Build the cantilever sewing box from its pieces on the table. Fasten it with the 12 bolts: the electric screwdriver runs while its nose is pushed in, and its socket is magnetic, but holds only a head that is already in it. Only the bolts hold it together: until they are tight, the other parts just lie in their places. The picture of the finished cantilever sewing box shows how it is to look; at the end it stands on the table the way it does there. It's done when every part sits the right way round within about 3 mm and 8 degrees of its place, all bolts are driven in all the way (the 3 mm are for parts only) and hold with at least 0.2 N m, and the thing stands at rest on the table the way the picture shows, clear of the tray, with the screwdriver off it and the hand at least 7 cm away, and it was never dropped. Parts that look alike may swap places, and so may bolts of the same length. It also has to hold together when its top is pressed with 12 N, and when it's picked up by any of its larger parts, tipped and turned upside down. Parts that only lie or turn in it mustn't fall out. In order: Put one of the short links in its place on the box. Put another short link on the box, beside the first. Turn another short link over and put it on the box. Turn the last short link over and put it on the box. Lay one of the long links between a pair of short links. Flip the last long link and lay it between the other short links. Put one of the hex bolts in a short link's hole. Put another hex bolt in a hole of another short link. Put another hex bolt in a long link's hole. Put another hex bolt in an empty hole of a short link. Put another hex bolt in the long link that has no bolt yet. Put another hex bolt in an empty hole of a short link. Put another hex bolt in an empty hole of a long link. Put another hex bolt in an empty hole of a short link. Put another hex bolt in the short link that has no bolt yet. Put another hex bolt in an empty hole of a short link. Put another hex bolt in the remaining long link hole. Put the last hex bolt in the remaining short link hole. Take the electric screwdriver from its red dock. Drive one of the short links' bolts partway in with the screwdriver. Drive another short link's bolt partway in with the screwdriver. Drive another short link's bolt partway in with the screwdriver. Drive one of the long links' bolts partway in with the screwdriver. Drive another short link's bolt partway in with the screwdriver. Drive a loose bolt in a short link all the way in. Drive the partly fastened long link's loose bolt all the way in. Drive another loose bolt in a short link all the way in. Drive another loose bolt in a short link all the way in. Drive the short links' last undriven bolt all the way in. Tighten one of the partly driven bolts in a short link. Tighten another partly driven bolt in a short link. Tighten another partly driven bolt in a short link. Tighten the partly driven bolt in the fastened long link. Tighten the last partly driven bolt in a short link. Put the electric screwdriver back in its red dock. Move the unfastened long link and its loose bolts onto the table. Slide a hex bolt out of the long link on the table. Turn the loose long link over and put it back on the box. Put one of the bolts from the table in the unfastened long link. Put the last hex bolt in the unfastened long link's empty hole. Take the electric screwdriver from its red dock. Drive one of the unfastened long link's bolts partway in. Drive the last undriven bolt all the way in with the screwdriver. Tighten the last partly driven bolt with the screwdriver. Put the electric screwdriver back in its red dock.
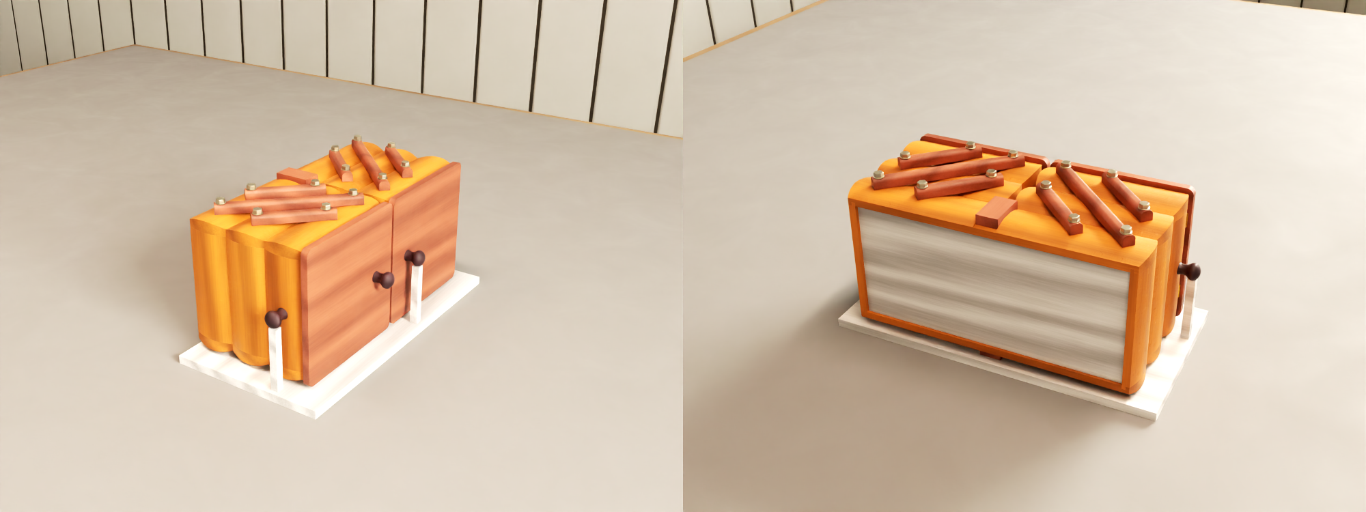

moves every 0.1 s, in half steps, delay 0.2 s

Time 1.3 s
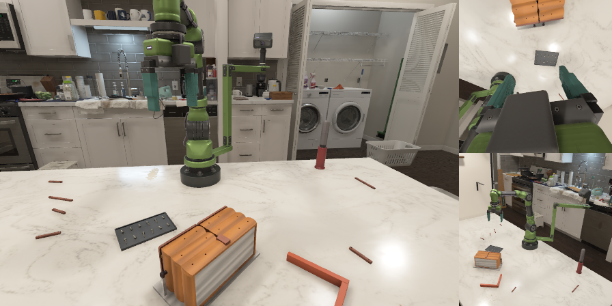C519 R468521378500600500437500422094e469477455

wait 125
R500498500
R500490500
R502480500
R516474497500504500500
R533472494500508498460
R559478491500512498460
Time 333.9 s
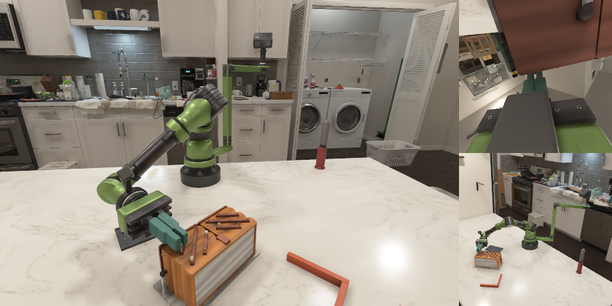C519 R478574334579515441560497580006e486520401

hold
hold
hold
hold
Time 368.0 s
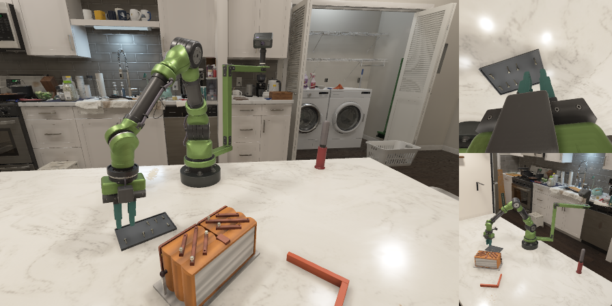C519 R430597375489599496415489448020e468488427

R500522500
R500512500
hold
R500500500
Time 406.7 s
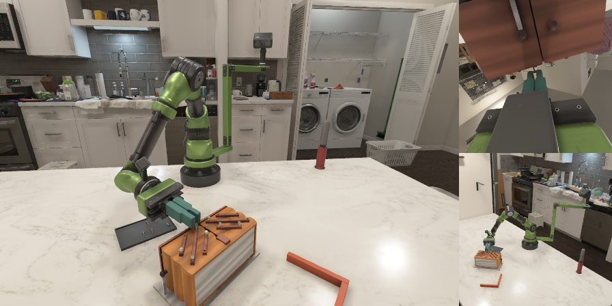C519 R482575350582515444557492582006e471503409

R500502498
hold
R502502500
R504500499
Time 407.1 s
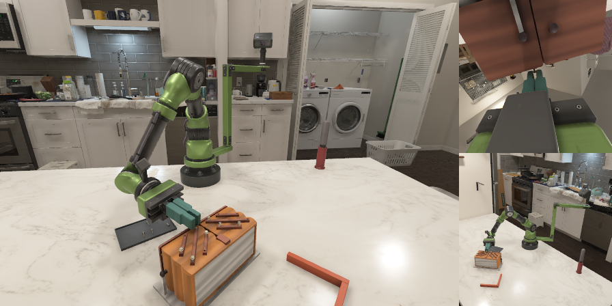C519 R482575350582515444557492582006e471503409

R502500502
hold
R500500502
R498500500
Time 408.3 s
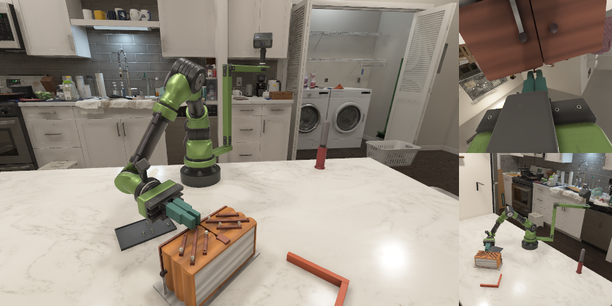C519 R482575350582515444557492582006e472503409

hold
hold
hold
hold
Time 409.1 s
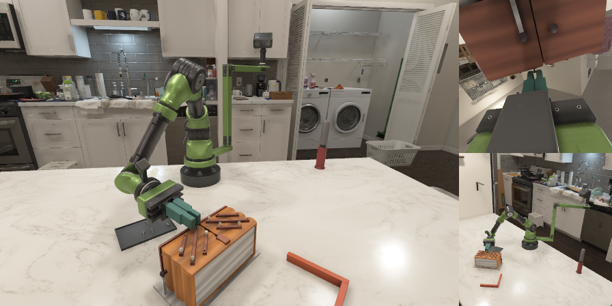C519 R482575350582515444557492582006e472503409

hold
hold
hold
hold
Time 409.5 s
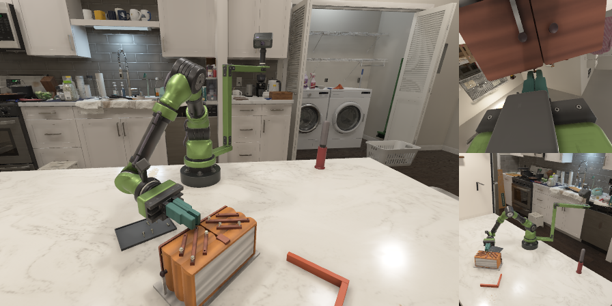C519 R482575350582515444557492582006e472503409

hold
hold
hold
hold
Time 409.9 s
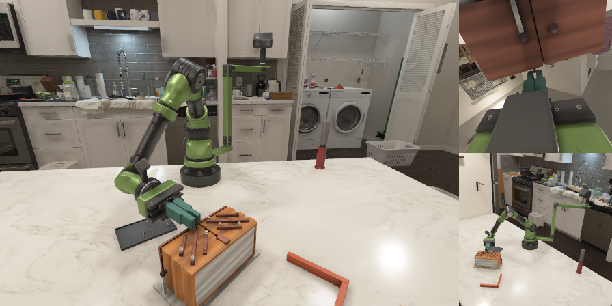C519 R482575350582515444557492582006e472503409

hold
hold
hold
hold
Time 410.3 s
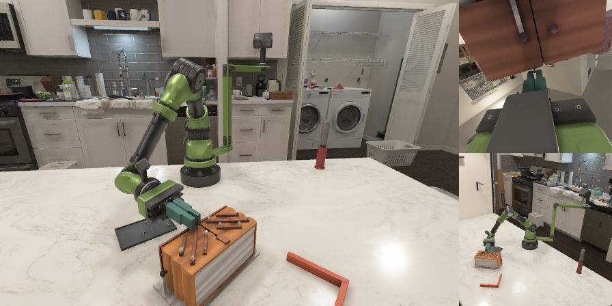C519 R482575350582515444557492582006e472503409

hold
hold
hold
hold
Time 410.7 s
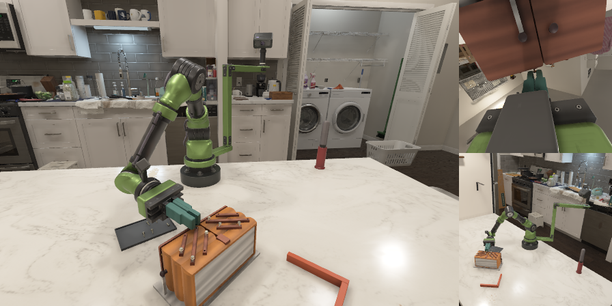C519 R482575350582515444557492582006e472503409

hold
hold
hold
hold
hold
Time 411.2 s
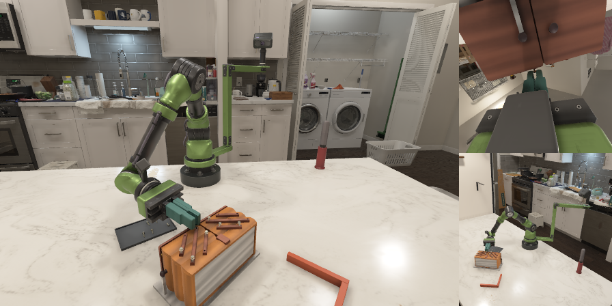C519 R482575350582515444557492582006e472503409

hold
hold
hold
hold
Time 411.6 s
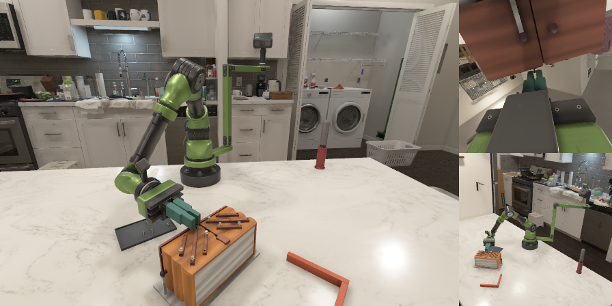C519 R482575350582515444557492582006e472503409

hold
hold
hold
hold
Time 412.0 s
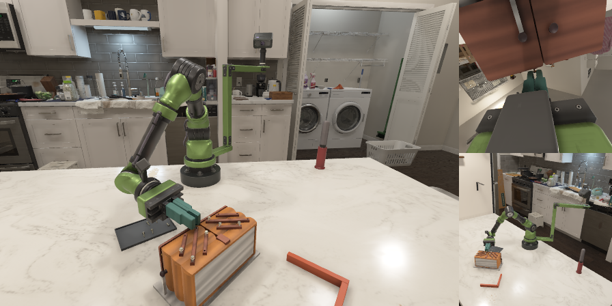C519 R482575350582515444557492582006e472503409

hold
R500502500500500500514
R500502500500500500505
hold
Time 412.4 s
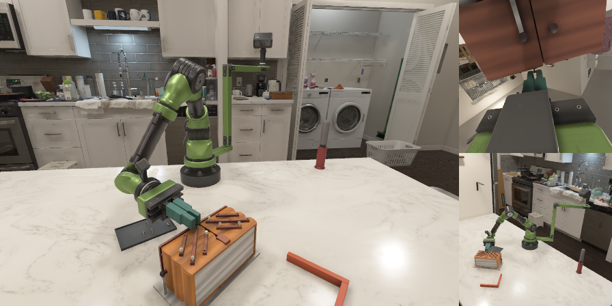C519 R482575350582515444557492582006e472503409

hold
hold
hold
R500498500
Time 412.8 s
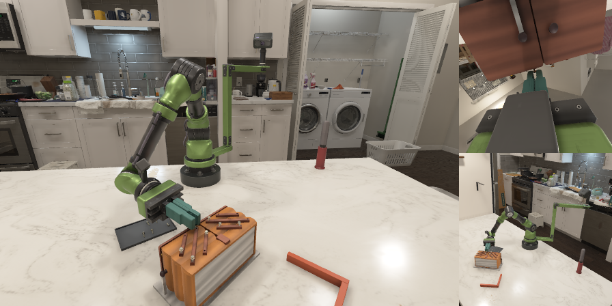C519 R482575350582514444557492582009e472504409

R500488500
R500478502502500502509
R497472507508502511500
R490470514516504519500
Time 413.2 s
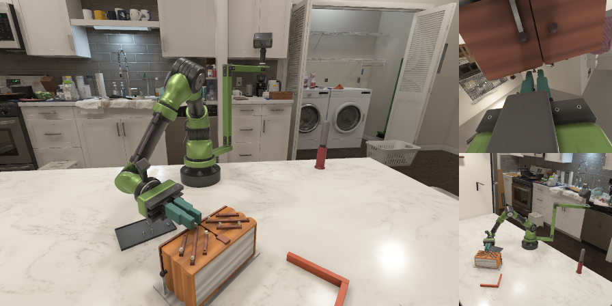C519 R482574350582515444557492582011e473502410

R479476528526508530500
R466486545533510537500
R456502557536510540500
R451518562540510539500
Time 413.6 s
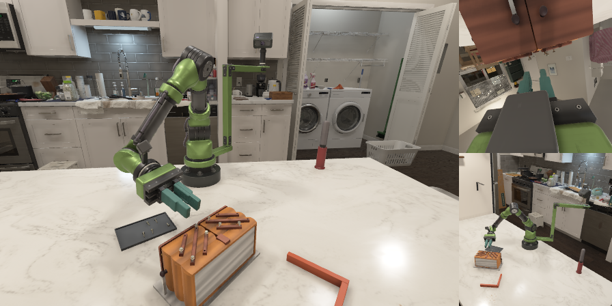C519 R479568355575537445562491578020e479490424

R451530564542510539500
R451540566542510539500e531490535
R451552564543510537500
R452562560545508534500
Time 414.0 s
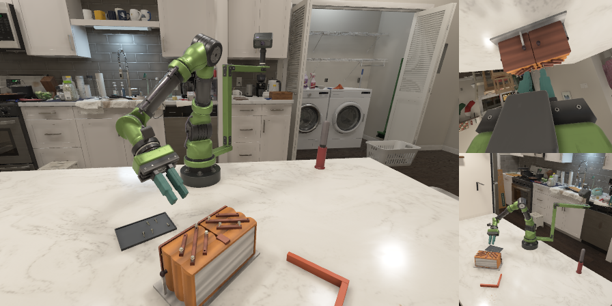C519 R470572367557568454570489571020e483485434

R459574554542506531500
R468580547538506528500
R478578533530506521500
R488570521523504514500
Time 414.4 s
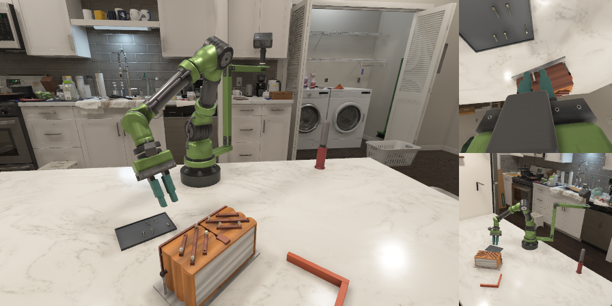C519 R459585380534591476578487562020e491488432

R496554511514502508500
R499536504507500505500
R500522500
R500516498
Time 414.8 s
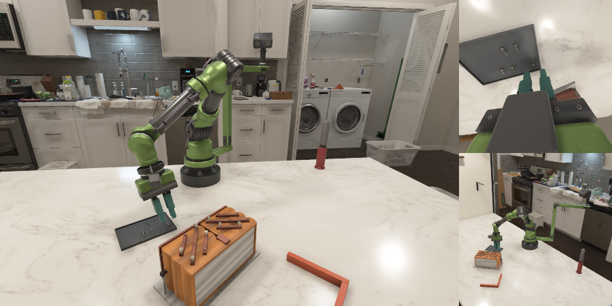C519 R456601385523597493581485556020e498499421

hold
hold
hold
hold
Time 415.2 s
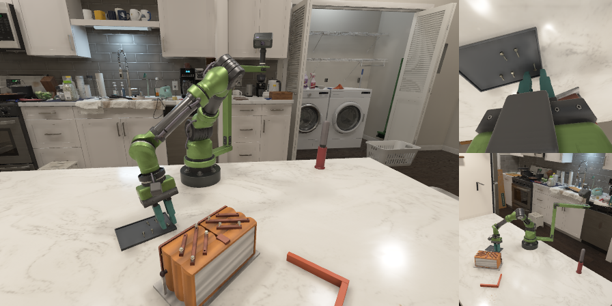C519 R456604385522597494581485557020e498501419

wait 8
R500500500500502500492
R502502502
R505504503
R504506501
R502510502
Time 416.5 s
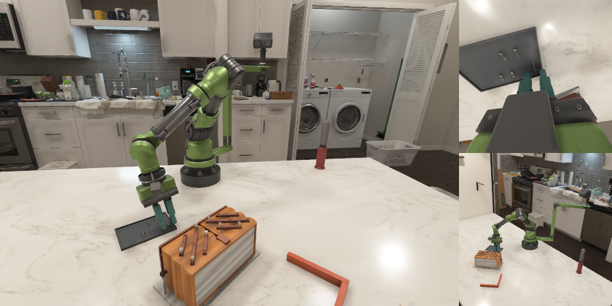C519 R456604385522597493582485556020e498501419

R500510500
R500506500
hold
hold
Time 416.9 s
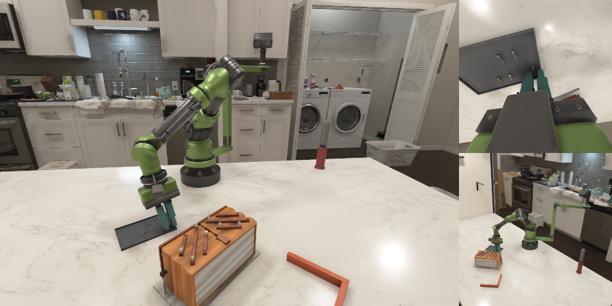C519 R457605385522597493582485556012e499502418

R500500500500502500488
hold
hold
hold
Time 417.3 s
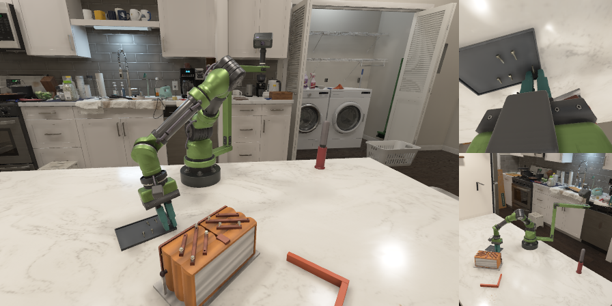C519 R457606385522597493582485555012e499502418

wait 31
R500492500
R500482500
R500470498498500498500
R501460496493500495500
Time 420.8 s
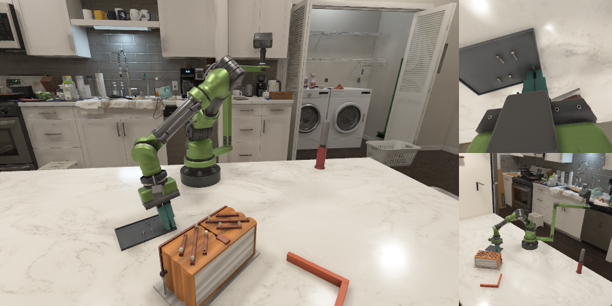C519 R457605385522597493582485555006e499501419

R508440490486502490500
R515422481477504486500e482450558
R521416470470506481500
R527418460463508476500
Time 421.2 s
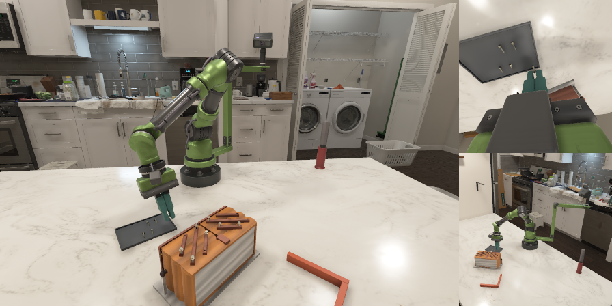C519 R458595384525596487582486556006e497495425

R534424451458508473500
R540434444454508472500
R542444439452508470500
R542454439452508470500
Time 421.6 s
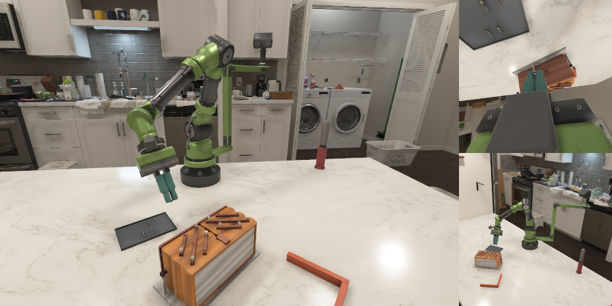C519 R463578376539583461583487555006e490485439

R541464437452508470500e495510472
R541472437452508470500
R538484440452508472500
R534494445452508472500
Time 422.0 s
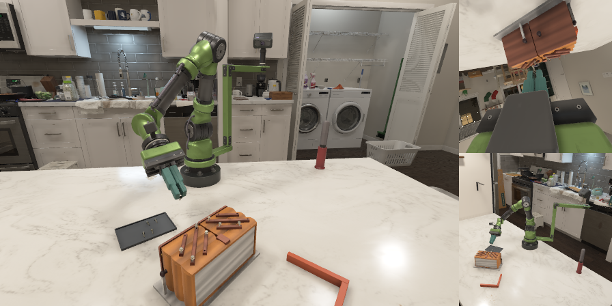C519 R473567362552554433583488554006e485483439

R526506454457506475500
R518516466463506478500
R511520482475504484500
R505520493486502490500
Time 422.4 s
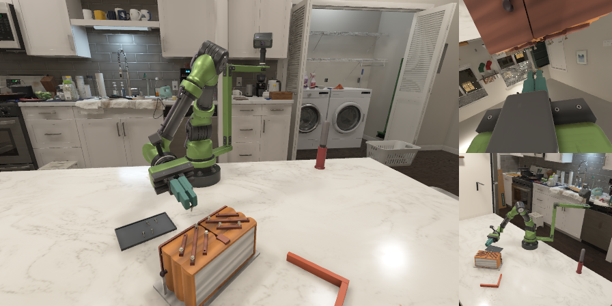C519 R480565350555517418584490554006e487493423

R502516498493502495500
R502512500
hold
hold
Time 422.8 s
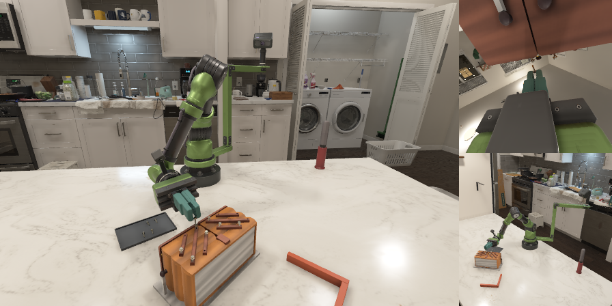C519 R482569348553501415584490553006e487502413

hold
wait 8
R493502495
R484504489
R477506486
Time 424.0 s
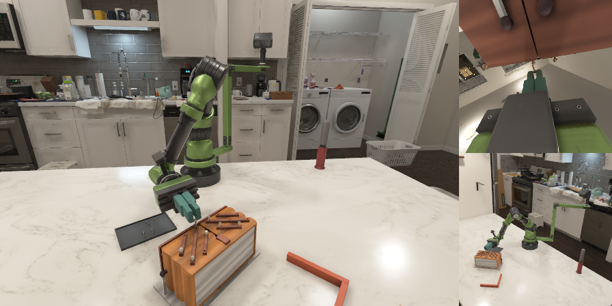C519 R482570348553501415584490553006e487502413

R477508486
R484510489e499516486
R493508493
R498508498
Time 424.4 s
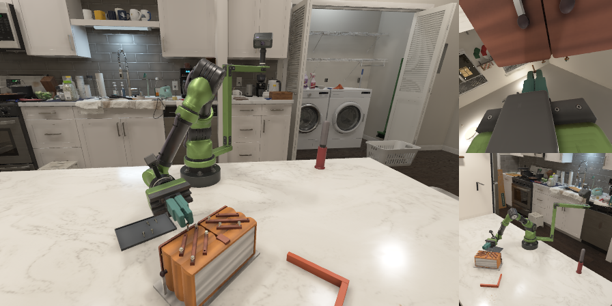C519 R478571345553501415584490553006e485504410

R498508498
hold
hold
R502502500
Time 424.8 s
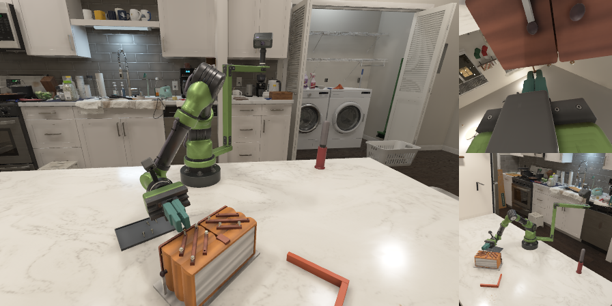C519 R476573344553501415584490553006e485507408

hold
R504502501
hold
R498500502
hold
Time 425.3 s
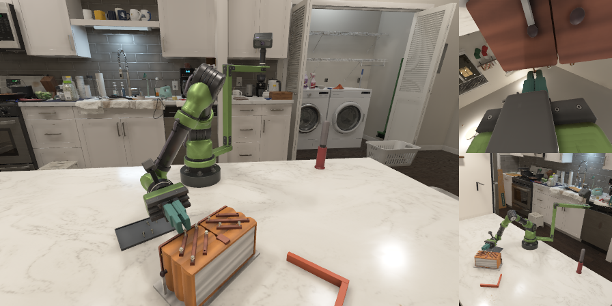C519 R477573344553501415584490553006e485507408

R496500499
R497500496
R499502496
R504502497
